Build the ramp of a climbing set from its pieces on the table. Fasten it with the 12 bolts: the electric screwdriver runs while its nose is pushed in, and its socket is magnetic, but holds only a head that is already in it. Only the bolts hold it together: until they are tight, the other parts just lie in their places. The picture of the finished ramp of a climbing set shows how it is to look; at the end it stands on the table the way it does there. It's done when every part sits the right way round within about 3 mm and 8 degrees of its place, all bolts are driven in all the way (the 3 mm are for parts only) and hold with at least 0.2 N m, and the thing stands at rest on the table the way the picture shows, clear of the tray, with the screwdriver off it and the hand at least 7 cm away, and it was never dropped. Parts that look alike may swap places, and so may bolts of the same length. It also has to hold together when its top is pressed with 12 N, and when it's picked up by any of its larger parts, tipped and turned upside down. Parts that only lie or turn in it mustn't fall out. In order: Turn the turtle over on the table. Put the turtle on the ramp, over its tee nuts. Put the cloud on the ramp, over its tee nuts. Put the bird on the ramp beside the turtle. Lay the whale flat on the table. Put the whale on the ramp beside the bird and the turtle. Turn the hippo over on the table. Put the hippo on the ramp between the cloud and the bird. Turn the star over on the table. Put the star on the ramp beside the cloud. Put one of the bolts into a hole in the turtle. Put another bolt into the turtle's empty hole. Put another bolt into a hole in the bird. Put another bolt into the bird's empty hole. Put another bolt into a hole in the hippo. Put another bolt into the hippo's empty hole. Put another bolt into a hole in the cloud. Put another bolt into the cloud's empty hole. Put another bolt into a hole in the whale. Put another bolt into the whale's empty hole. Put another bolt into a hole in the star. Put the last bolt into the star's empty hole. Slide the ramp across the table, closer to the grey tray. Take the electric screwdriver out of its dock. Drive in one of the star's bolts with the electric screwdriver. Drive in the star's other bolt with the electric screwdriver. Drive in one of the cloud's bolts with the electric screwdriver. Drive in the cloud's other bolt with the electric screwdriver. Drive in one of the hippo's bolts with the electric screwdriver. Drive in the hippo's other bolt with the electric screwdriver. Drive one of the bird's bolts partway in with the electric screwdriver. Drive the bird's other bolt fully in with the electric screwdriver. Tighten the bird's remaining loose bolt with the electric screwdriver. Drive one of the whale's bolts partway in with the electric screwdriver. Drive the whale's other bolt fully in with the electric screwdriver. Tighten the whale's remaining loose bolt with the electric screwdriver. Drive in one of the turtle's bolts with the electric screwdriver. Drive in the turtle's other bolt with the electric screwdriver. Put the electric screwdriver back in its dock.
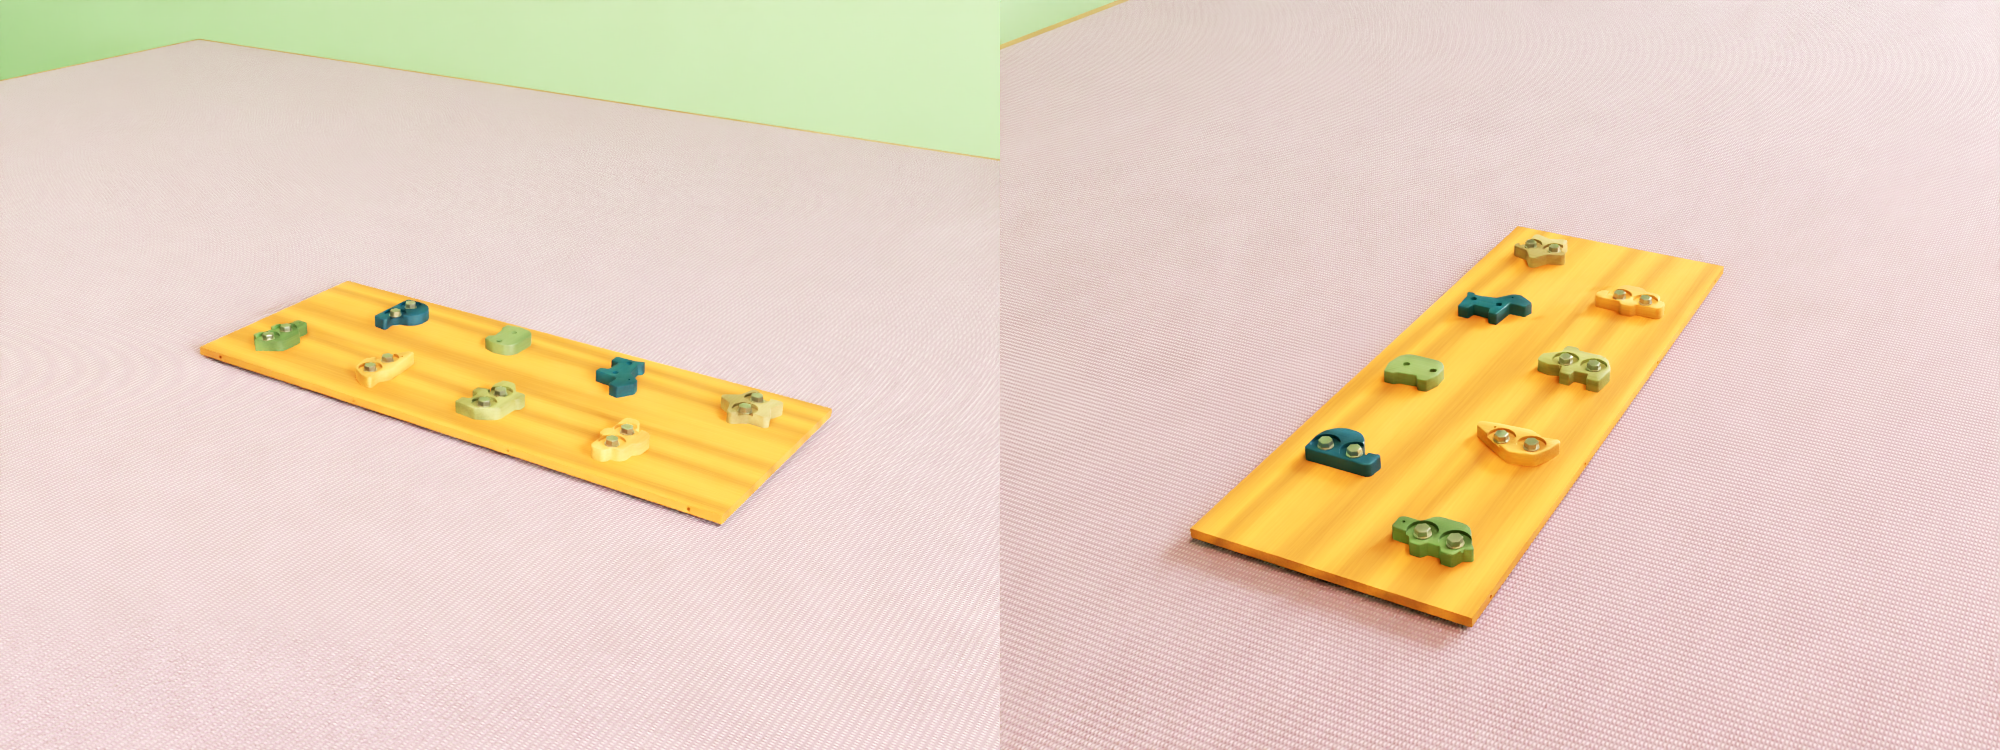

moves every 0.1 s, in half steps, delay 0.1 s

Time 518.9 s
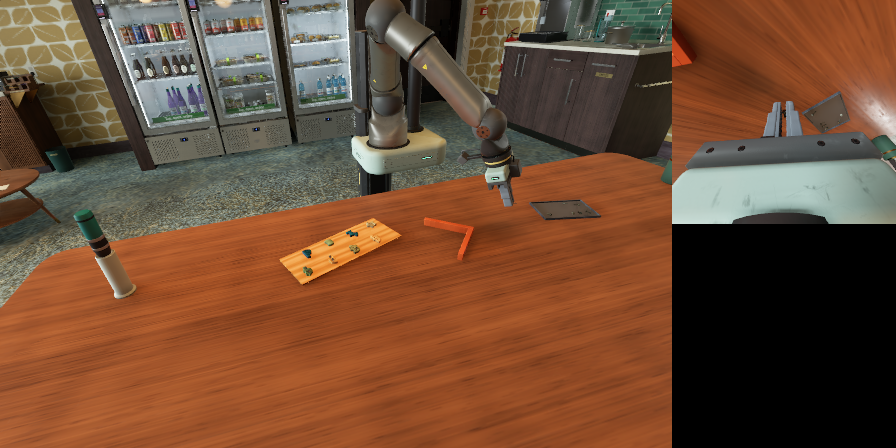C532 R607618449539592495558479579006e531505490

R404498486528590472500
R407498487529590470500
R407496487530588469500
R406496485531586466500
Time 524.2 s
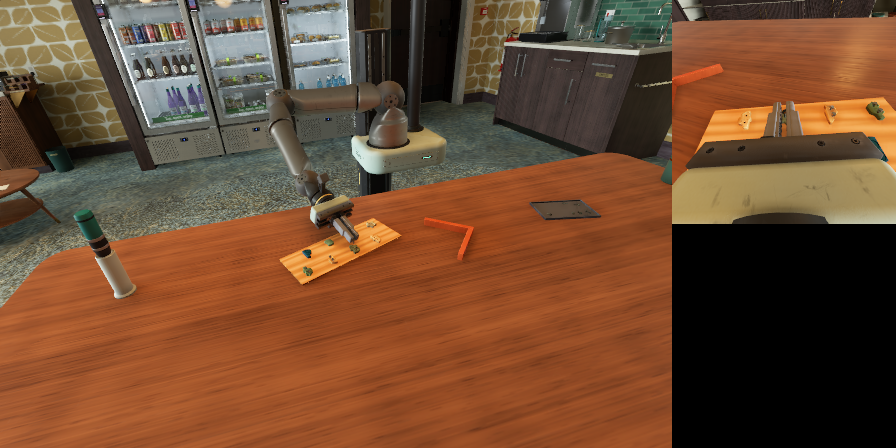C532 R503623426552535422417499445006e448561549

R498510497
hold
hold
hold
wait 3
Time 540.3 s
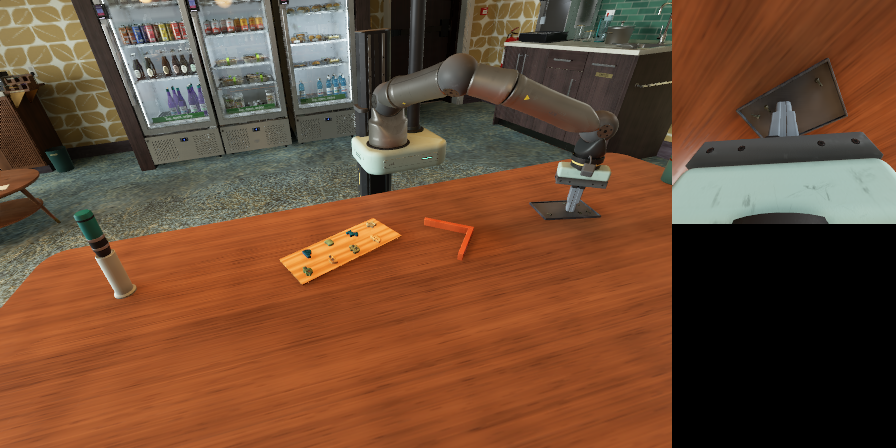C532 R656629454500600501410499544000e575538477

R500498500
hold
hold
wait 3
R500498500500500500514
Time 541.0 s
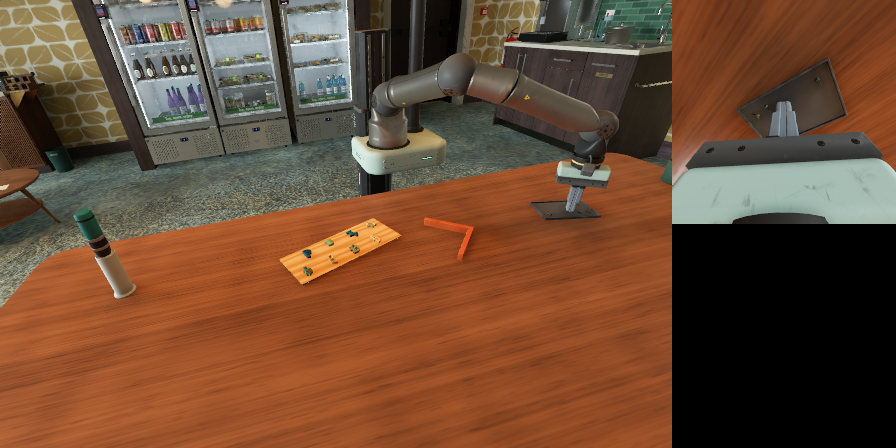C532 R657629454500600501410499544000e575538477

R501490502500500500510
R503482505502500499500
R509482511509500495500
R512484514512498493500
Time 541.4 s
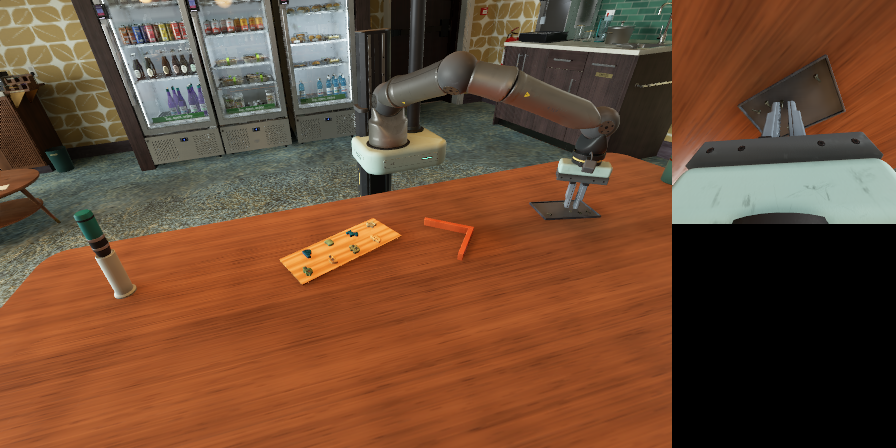C532 R657627455500600502410499544010e575537478

R509490511509498495500
hold
hold
hold
hold
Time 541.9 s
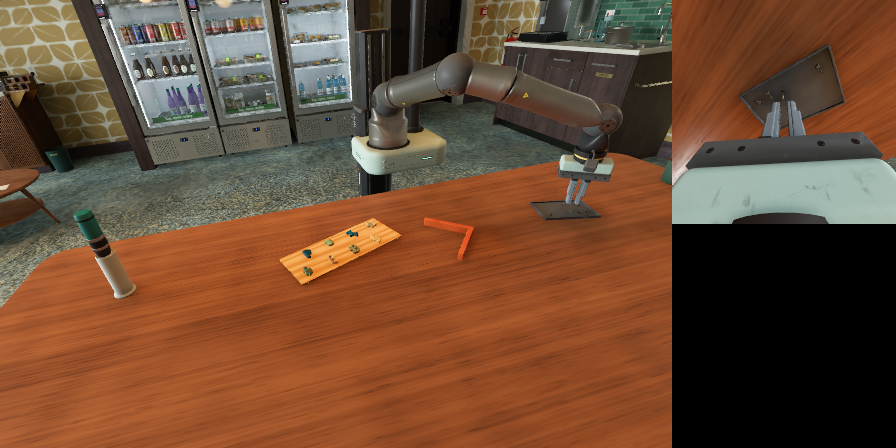C532 R659625457503600507410500544010e574538477

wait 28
R500504496500502500500
R494514485500506500500
R490520478500508500500
R491520480500506500500
R495518487500504500500
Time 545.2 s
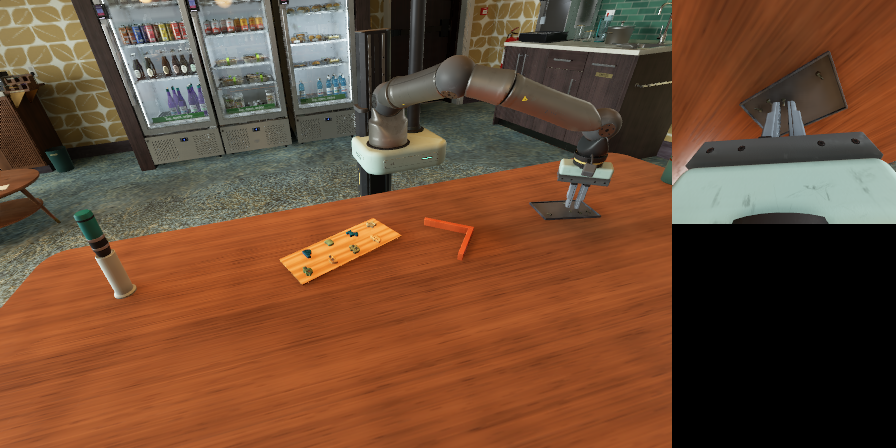C532 R657627454504600507412500547010e573539476

R497516495
R499512498
R500508500
R500506500
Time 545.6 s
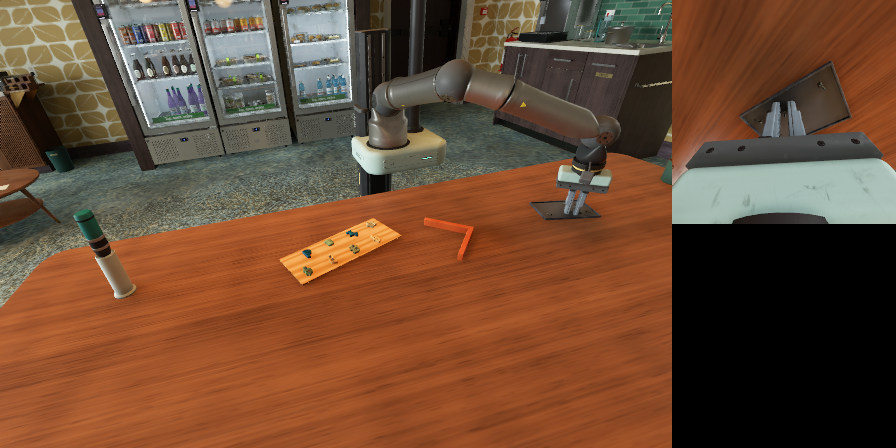C532 R657631452504600507413500548010e574541476

hold
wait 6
R500504500500500500497
hold
hold
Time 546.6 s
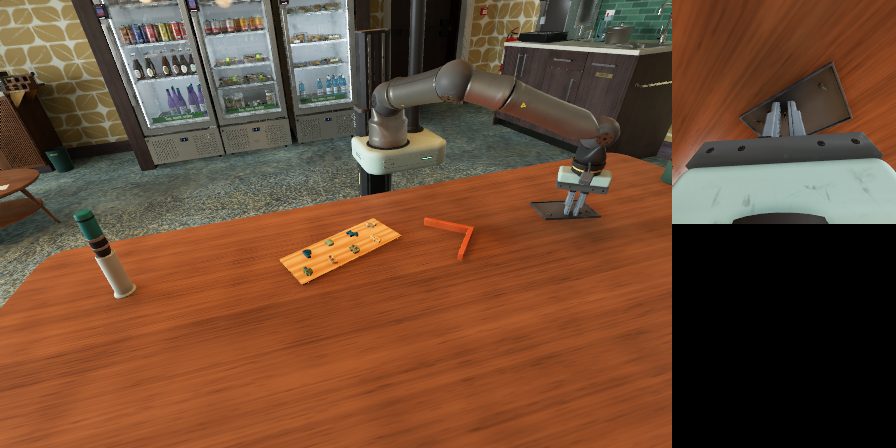C532 R657631452504600507413500548006e574541476

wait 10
R500502500500500500497
R500492500e496502498
R500476500
R499456498
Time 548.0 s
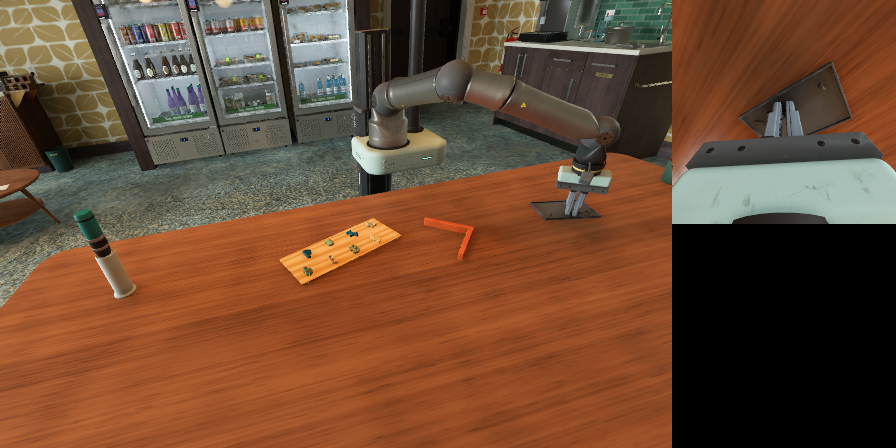C532 R657631452504600507413500548006e573542476

R495444499502504499500
R466452497508528498500
R430468495516558495500
R408484493522578494500e394466490
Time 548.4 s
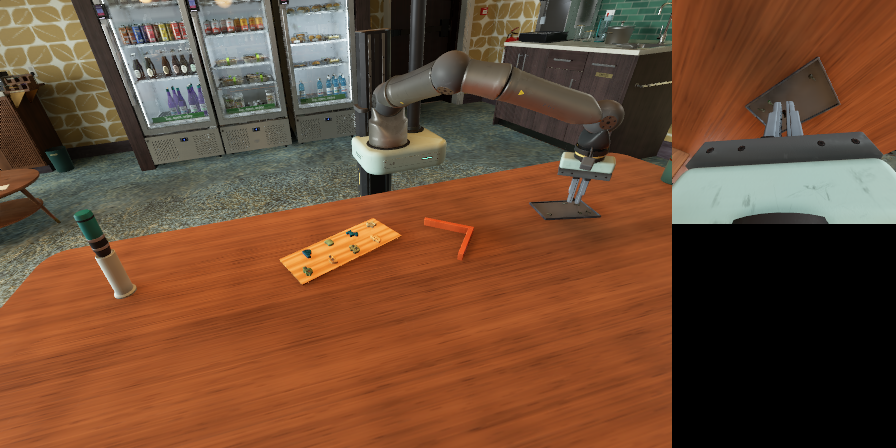C532 R654620452505599509417499556006e569535476

R400494495525586495500
R398498495528588496500
R398496492530588496500
R397496493533588497500e393480516
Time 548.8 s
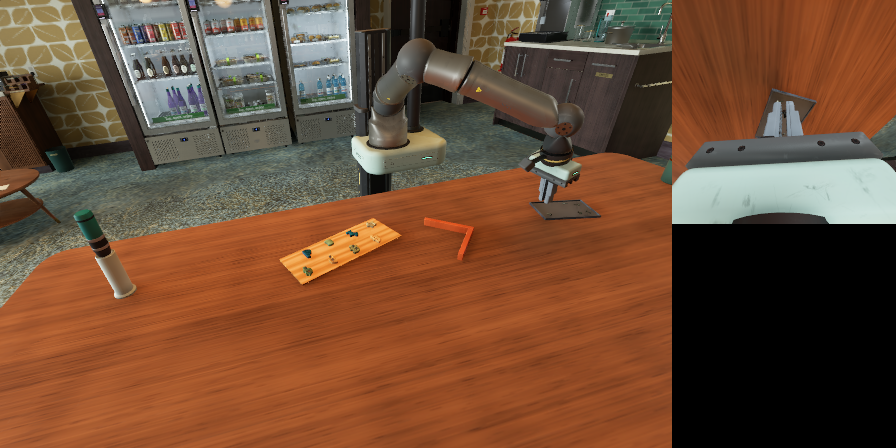C532 R635618451517597518458491590006e545527475

R397496493534586499500
R397496493537586499500
R398498492538584498500
R395498491541584499500e406494534
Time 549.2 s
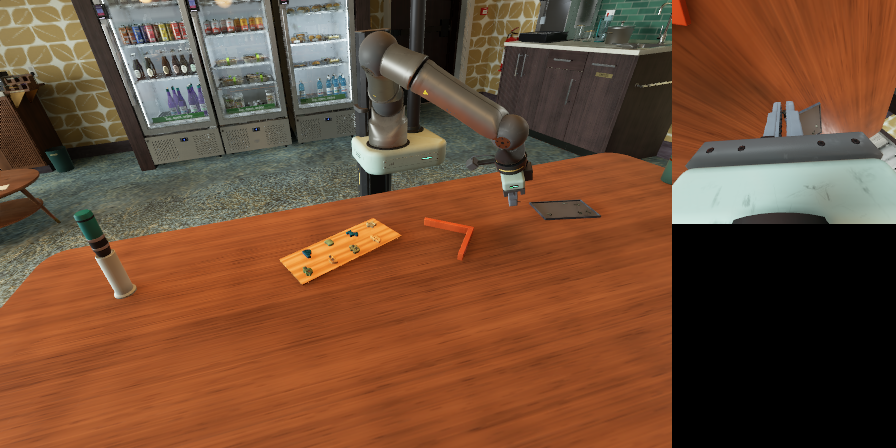C532 R610617449535590525530464588006e523522480

R397498490543584498500
R398498492545582497500
R399498496549580497500
R399496496551578496500
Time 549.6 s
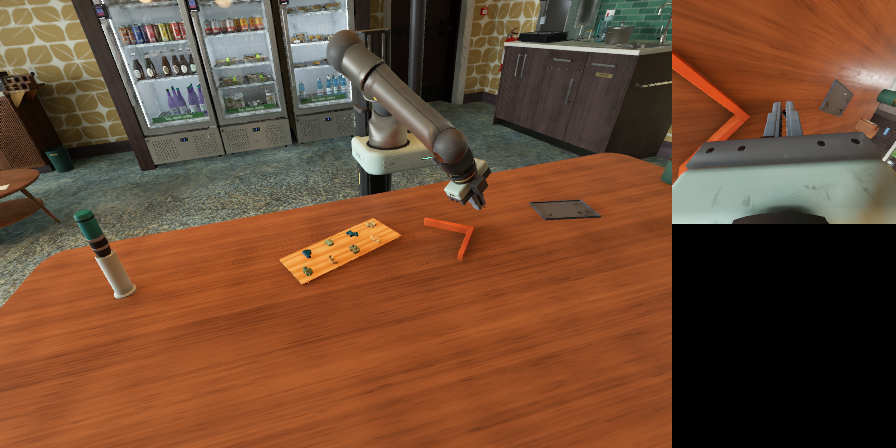C532 R587617447553581524572442538006e503520489

R397498493552578493500
R399498494553576492500e432510546
R402498494557574490500
R401498493557572487500
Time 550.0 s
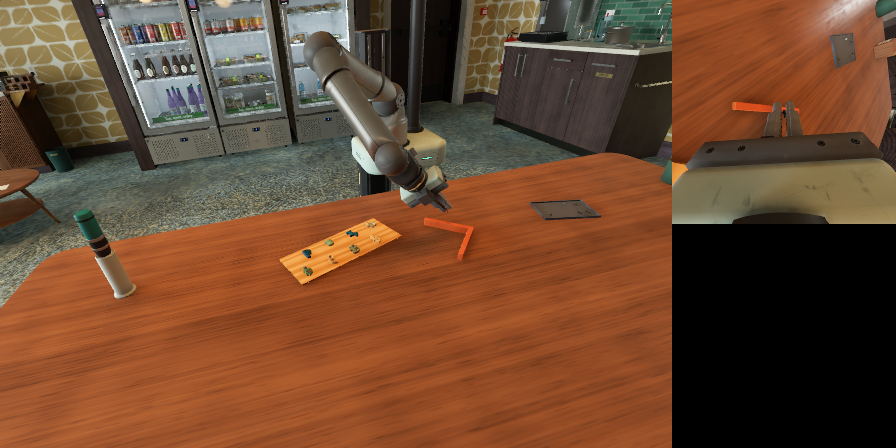C532 R564616446569570517571438467006e488521499

R400498491559570486500
R400498491560566484500
R400498491560564479500
R403500492557558479500e459524533
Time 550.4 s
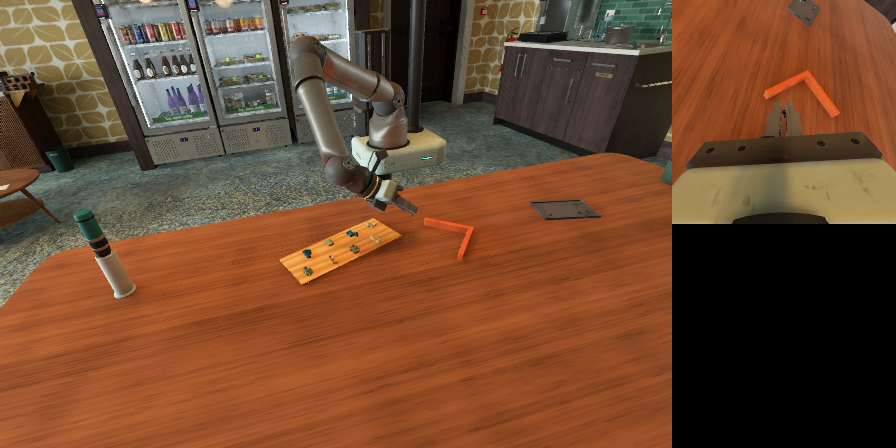C532 R542615445582557505532461414006e478523508

R411502494551550477500
R427512494536534479500
R446524494521520481500
R462528494510508485500
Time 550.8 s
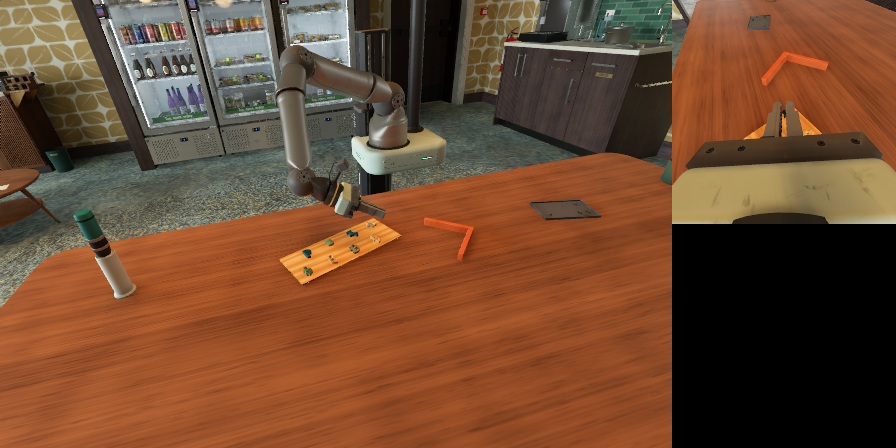C532 R524616443589545492495493400006e470529514

R470526496500502488500
R483518498498500492500
hold
hold
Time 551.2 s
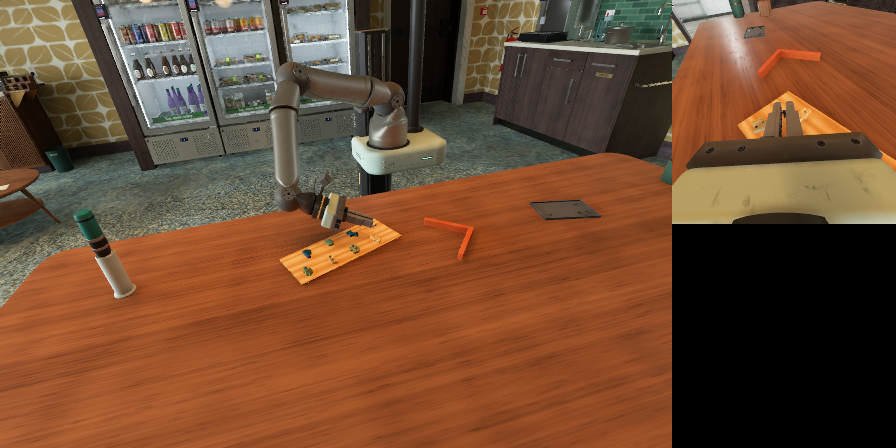C532 R516621442593535489489500401006e466539513

hold
hold
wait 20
R501500497
R505500488
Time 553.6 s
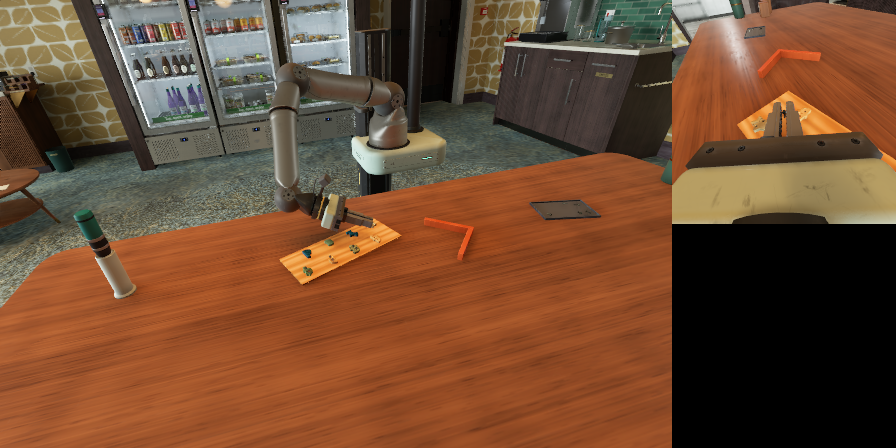C532 R516622442593535489489499401006e466539513

R510502478
R513504471
R512504470
R512506472
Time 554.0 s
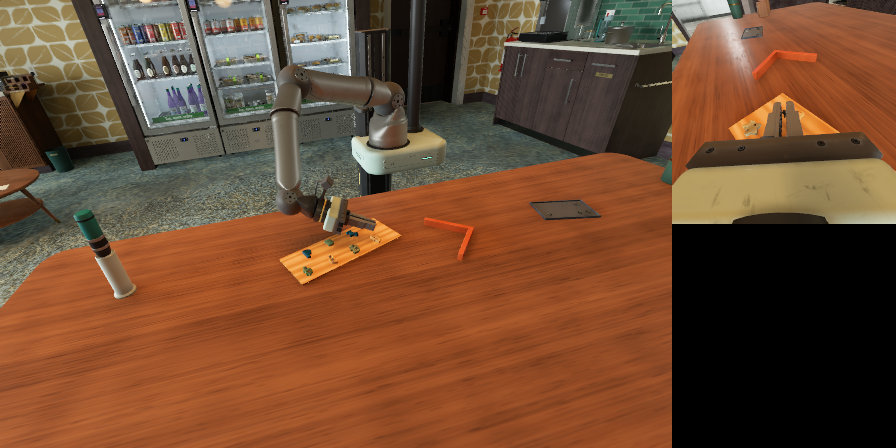C532 R518622438593535489489499401006e467540510

R510508478
R507510484
R503512494
hold
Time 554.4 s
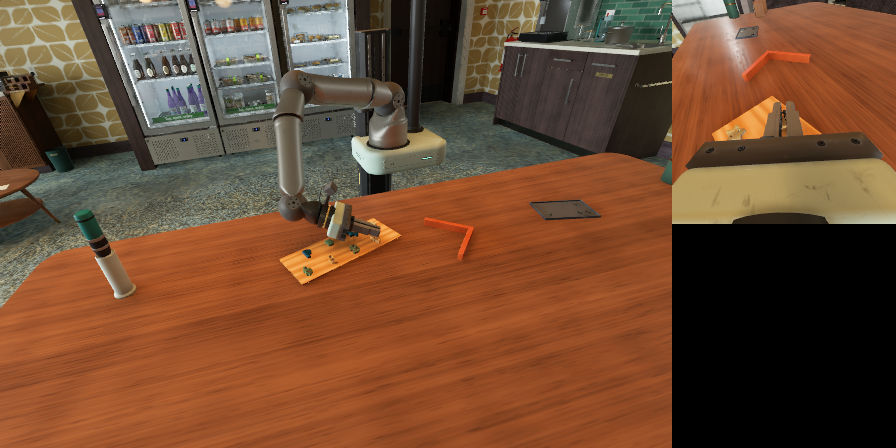C532 R520624433593535489489499401006e469543506

hold
hold
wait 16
R500504500499500503500
R500506500
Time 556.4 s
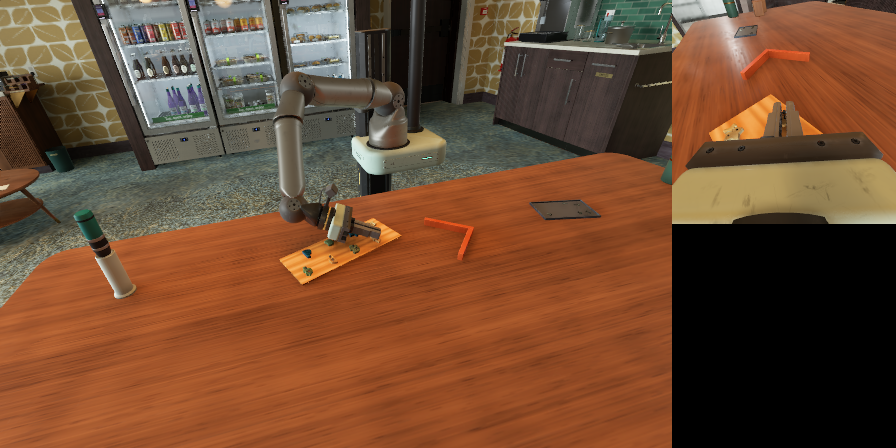C532 R520625433593535489489499401006e469544506

R500506500
R500506500
hold
hold
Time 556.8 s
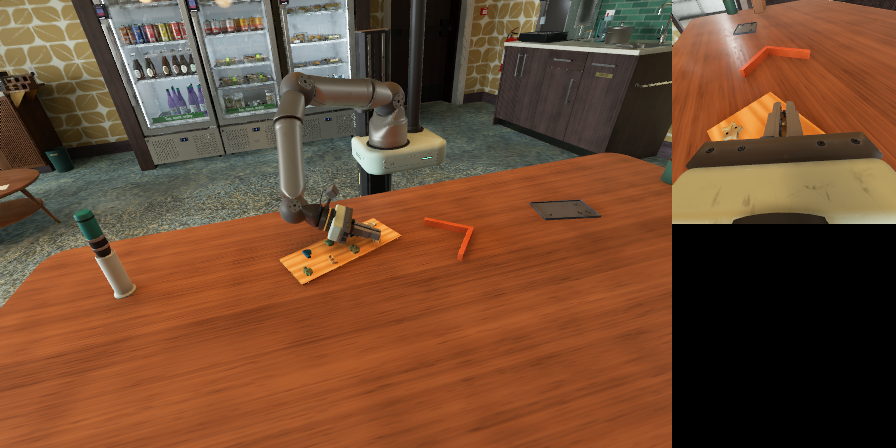C532 R520626433593536489489499401006e469544506

hold
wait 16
R500502500
R500504500
hold
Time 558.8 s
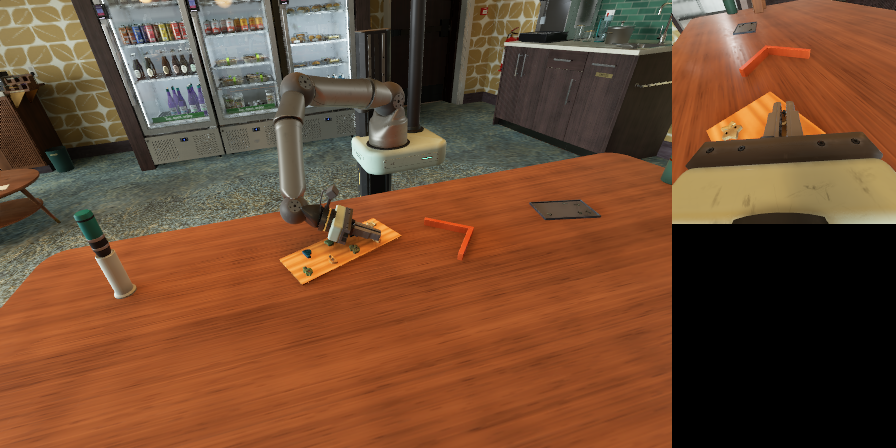C532 R520626433593536489489499401006e469544506

hold
hold
hold
hold
hold
